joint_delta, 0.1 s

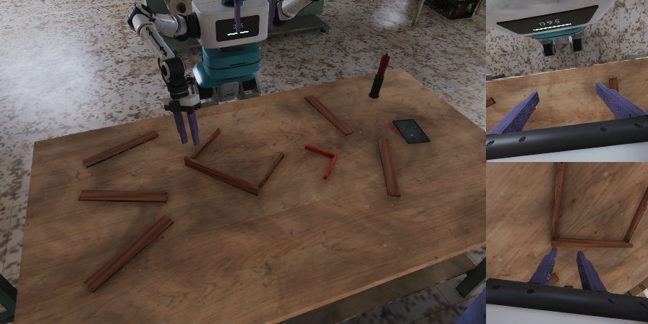R joints -52 144 36 69 126 -57 -115, 641 -352 878, 34 3 -94, 71 64 28, 45. L joints 127 11 -70 87 -52 115 -89, 304 17 1100, 0 0 -100, 0 100 0, 128. Torso joints 205. Base. Camera 1580 -489 1693, -67 24 -70, 34 94 0

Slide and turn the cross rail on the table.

R488527540481509382515500 L501500501498500501499500 T499
